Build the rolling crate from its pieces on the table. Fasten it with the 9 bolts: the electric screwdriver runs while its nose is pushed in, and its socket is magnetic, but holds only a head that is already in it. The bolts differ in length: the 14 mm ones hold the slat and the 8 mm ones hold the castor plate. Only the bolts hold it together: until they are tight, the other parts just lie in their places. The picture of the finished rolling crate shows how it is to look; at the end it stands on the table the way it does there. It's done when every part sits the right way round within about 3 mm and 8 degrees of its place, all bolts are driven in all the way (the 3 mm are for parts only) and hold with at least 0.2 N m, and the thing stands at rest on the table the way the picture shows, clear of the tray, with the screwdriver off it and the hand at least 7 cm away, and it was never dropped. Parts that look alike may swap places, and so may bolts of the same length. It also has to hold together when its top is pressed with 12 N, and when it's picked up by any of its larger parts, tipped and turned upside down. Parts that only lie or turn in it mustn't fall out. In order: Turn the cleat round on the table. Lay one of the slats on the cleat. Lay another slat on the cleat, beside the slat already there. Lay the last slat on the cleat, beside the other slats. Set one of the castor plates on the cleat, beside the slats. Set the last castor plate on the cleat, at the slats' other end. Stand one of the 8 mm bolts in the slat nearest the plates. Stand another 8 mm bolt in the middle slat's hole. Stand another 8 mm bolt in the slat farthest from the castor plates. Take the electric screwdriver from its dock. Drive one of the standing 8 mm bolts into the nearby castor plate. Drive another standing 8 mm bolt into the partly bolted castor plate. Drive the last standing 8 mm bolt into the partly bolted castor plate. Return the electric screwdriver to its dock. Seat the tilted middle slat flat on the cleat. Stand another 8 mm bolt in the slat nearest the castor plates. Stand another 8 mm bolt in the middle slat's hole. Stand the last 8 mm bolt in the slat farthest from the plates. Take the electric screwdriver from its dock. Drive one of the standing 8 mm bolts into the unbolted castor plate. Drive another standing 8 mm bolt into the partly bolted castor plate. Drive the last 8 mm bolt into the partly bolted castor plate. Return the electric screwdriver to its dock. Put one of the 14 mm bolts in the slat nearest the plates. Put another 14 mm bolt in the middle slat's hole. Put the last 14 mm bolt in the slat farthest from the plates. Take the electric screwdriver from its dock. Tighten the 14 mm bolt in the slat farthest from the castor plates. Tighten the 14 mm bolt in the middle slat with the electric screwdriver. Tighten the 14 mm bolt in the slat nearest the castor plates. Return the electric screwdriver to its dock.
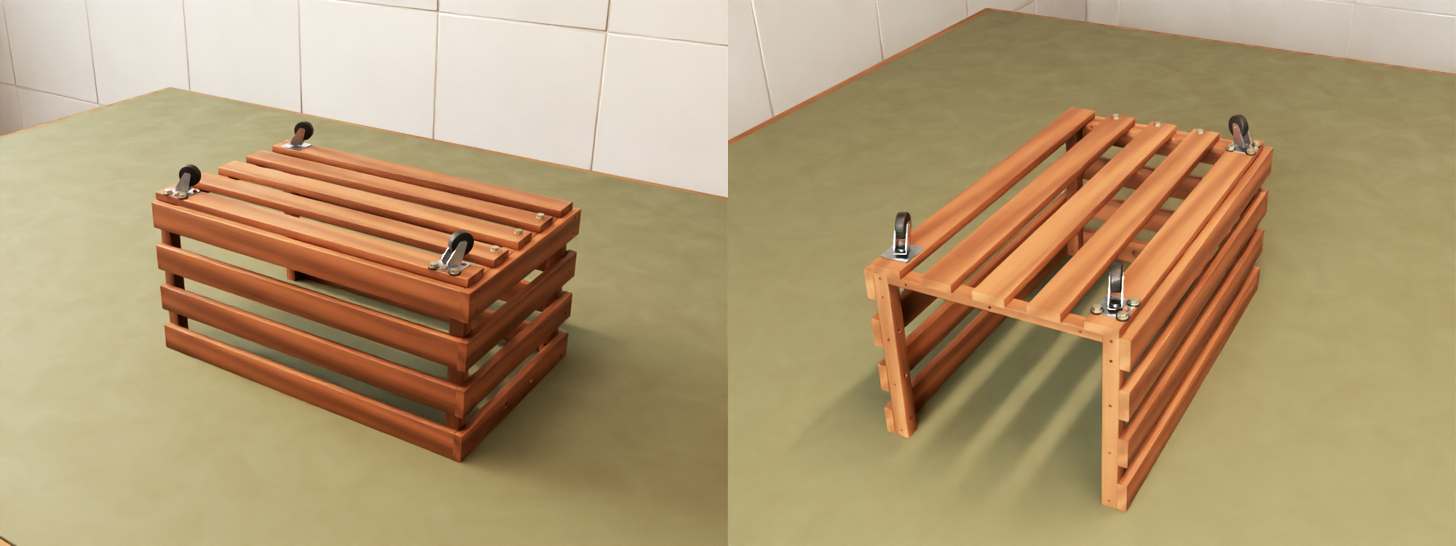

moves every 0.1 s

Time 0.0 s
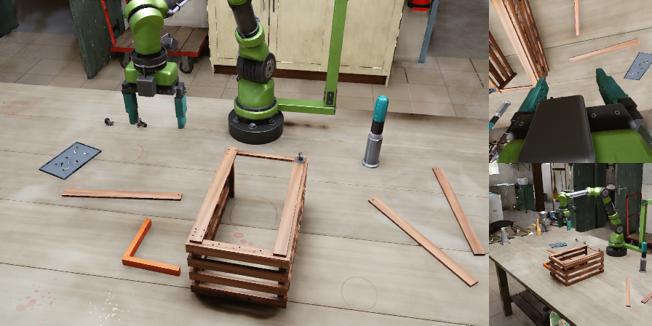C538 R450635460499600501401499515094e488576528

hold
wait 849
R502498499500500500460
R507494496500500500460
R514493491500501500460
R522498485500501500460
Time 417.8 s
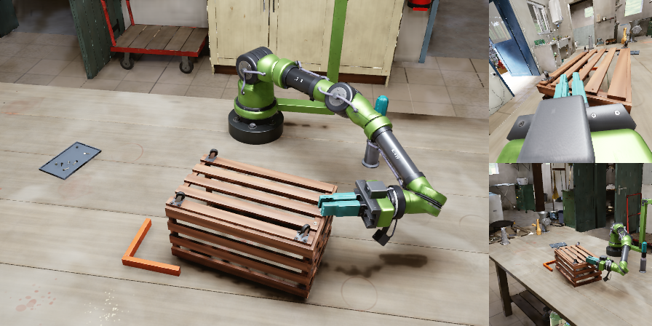C538 R534660422401493486486501599011e556643497

hold
hold
hold
hold
hold
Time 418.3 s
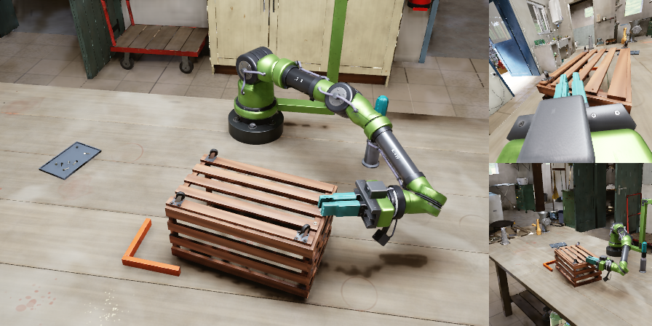C538 R534660422401493486486501599011e556643497

hold
hold
hold
hold
hold
hold
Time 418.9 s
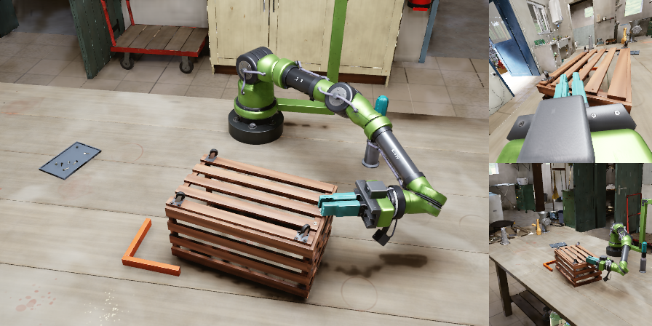C538 R534660422401493486486501599011e556643497

hold
hold
hold
hold
hold
hold
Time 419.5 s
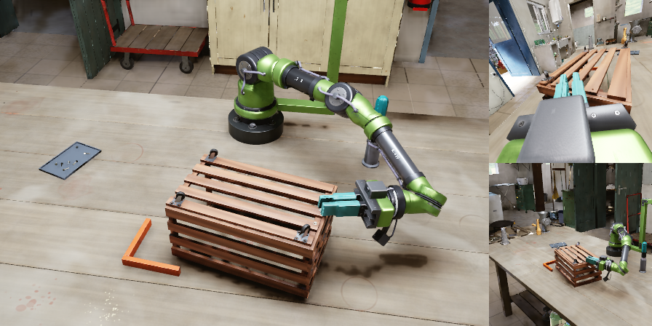C538 R534660422401493486486501599011e556643497

hold
hold
hold
hold
hold
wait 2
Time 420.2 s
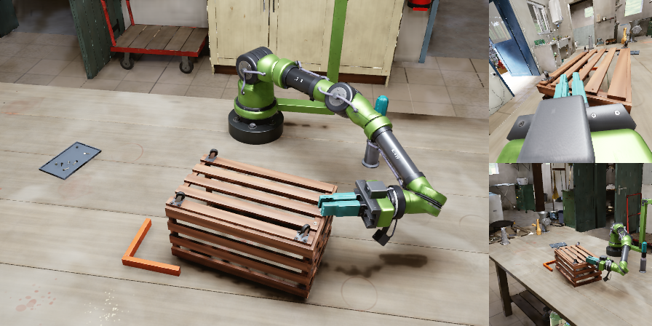C538 R534660422401493486486501599011e556643497

hold
hold
hold
hold
hold
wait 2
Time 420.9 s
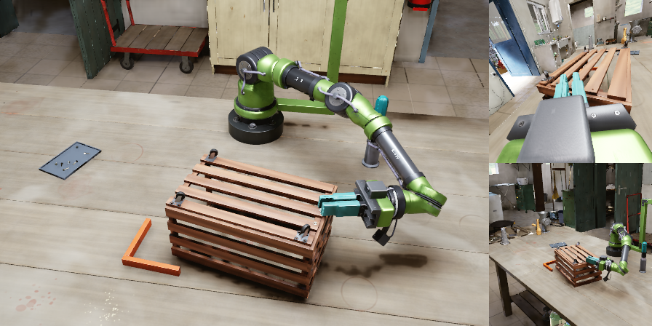C538 R534660422401493486486501599011e556643497

hold
hold
hold
hold
hold
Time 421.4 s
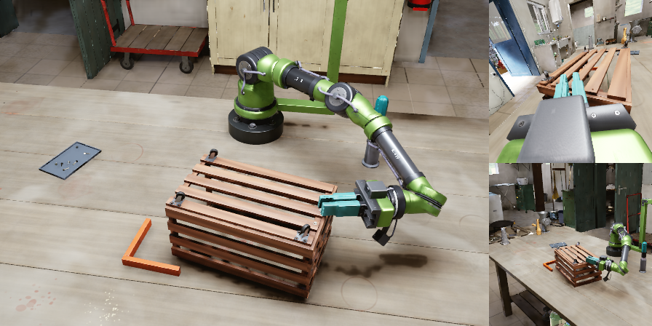C538 R534660422401493486486501599011e556643497

hold
hold
hold
hold
hold
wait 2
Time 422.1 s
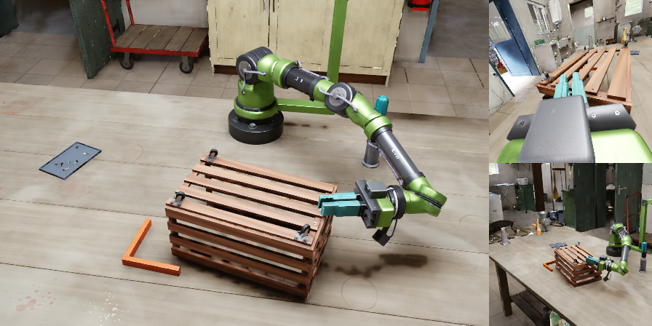C538 R534660422401493486486501599011e556643497

hold
hold
hold
hold
hold
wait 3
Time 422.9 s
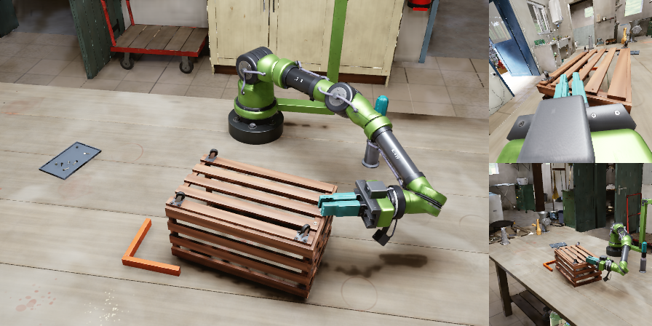C538 R534660422401493486486501599011e556643497

hold
hold
hold
hold
hold
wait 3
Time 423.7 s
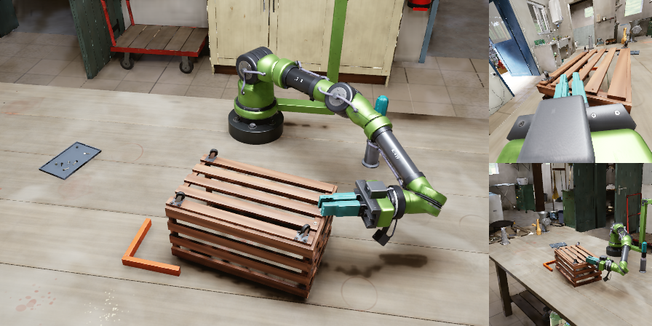C538 R534660422401493486486501599011e556643497

hold
hold
hold
hold
hold
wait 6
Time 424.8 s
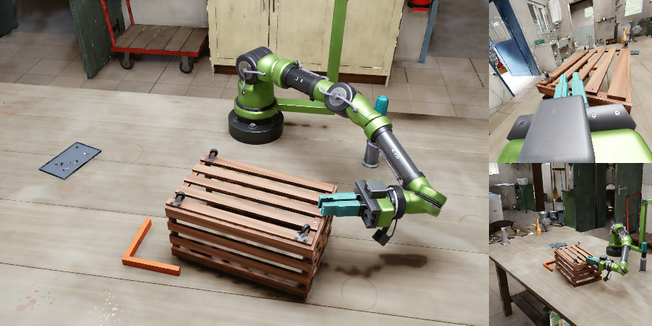C538 R534660422401493486486501599011e556643497

hold
hold
hold
hold
hold
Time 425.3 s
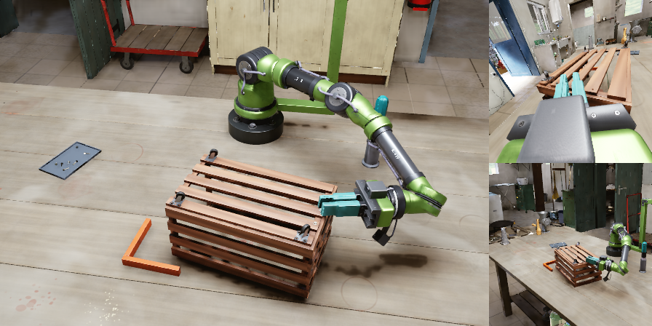C538 R534660422401493486486501599011e556643497

hold
hold
hold
hold
hold
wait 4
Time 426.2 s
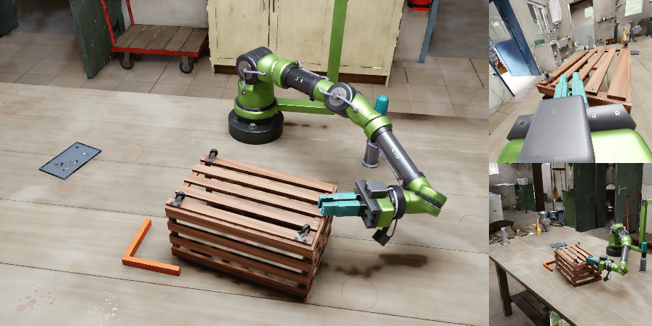C538 R534660422401493486486501599011e556643497

hold
hold
hold
hold
hold
hold
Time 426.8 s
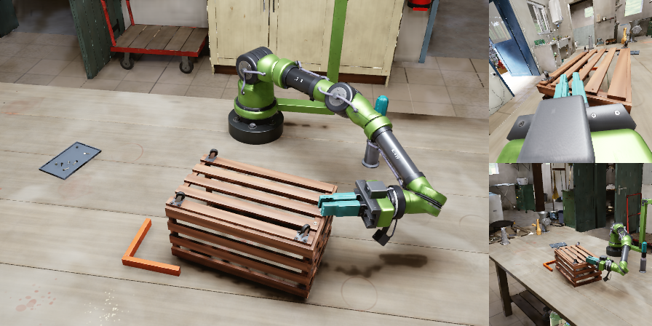C538 R534660422401493486486501599011e556643497

hold
hold
hold
hold
hold
hold
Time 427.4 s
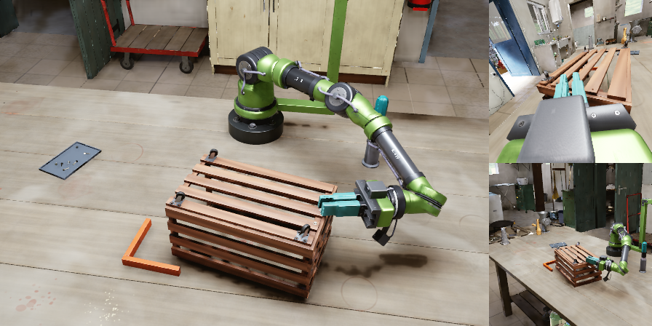C538 R534660422401493486486501599011e556643497

hold
hold
hold
hold
hold
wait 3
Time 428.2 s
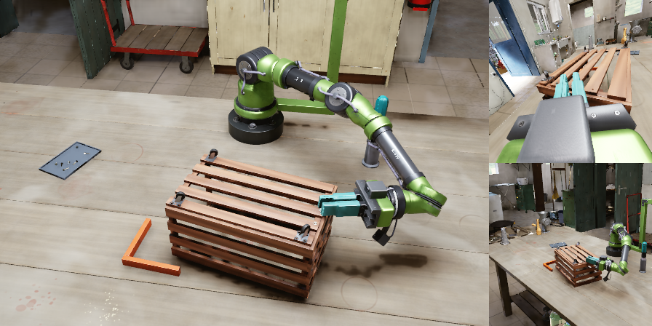C538 R534660422401493486486501599011e556643497

hold
hold
hold
hold
hold
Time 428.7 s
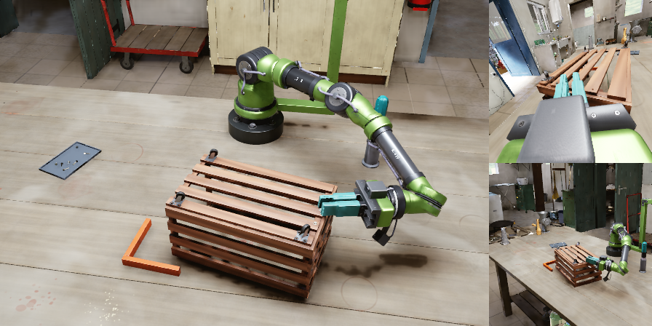C538 R534660422401493486486501599011e556643497

hold
hold
hold
hold
R502500501
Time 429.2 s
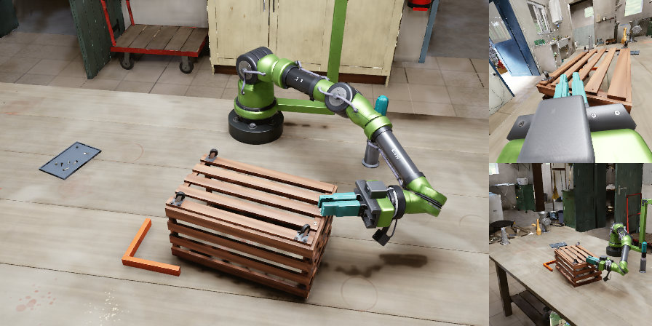C538 R534660422401493486486501599011e556643497

R506498501
R508493501
R502484502501500499500
R494478503504500498500
R487477506508500495500e499454509
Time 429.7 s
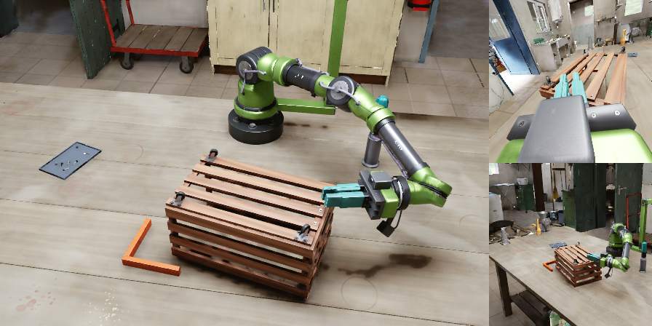C538 R535654423401495486486498599011e557638498

R481479511511500493500
R474482515513500491500
R469486518515499490500
R464489521515499490500
R461492523515498491500
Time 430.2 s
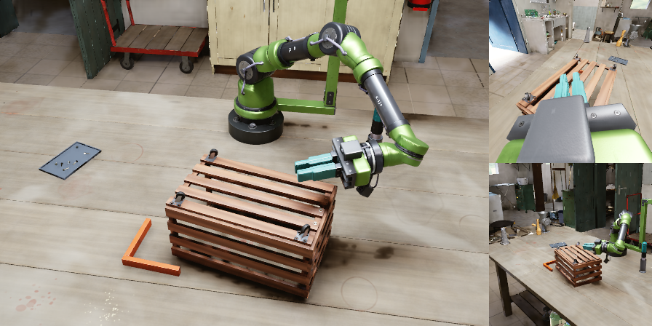C538 R519644431402514485482476595011e549606506

R460495523515498491500
R459498524515498490500
R457500524515496490500
R456501524514496490500
R456503525514496490500
